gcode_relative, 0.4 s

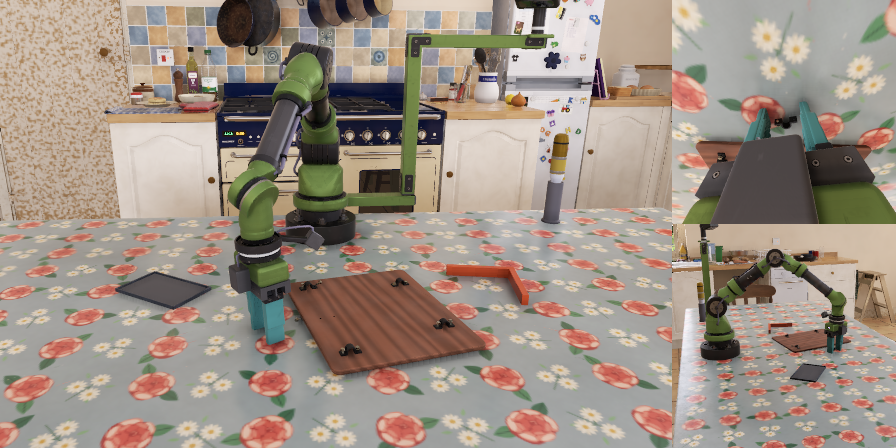R 483 -116 13, -3 6 -100, -89 -46 0, 44. Camera 1259 -83 433, -95 9 -31, 9 100 1

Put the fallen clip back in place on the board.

G91 G1 X-1.1 Y1.5 Z3.7 A-1.9 B-1.3 C0.0 S43.7
